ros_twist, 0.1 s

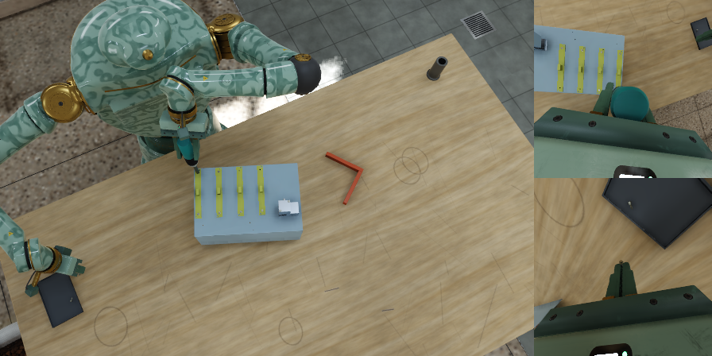R 484 -422 71, 14 18 -97, -59 -77 -23, 2. L 384 2 298, 41 -23 -88, -50 -86 -1, 33. Base. Camera 863 8 1384, -29 13 -95, 43 90 0

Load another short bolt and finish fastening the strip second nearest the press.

right_twist: {linear: {x: 0.027, y: 0.196, z: 0.081}, angular: {x: 0.33, y: -0.58, z: 0.81}}
right_gripper: {position: 0.000}
left_twist: {linear: {x: 0.000, y: 0.000, z: 0.000}, angular: {x: 0.00, y: 0.00, z: 0.00}}
left_gripper: {position: 0.000}
cmd_vel: {linear: {x: 0.000, y: 0.000}, angular: {z: 0.00}}
